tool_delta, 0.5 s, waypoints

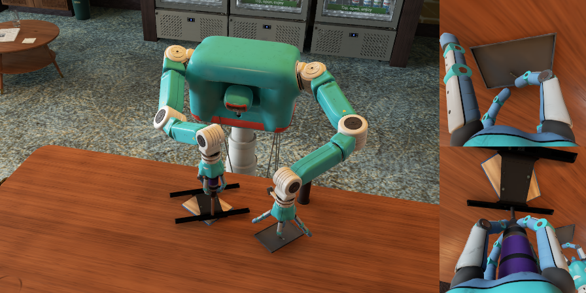R -19 1005 1159, 2 100 2, 91 -1 -43, 24, tips 0 -16 122, 18 0 122, 0 21 122, -18 0 122. L 217 1111 1070, 0 100 0, 32 0 95, 15, tips 0 14 111, 94 0 110, 0 -14 111, -95 0 110. Base. Camera 1156, 0 58 81, 100 -1 0

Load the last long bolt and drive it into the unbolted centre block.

R500500494500500500484t500521486i464508467m498459463r536508472 L500500501500500500499t500499500i503500497m500500499r498500498 B500500500
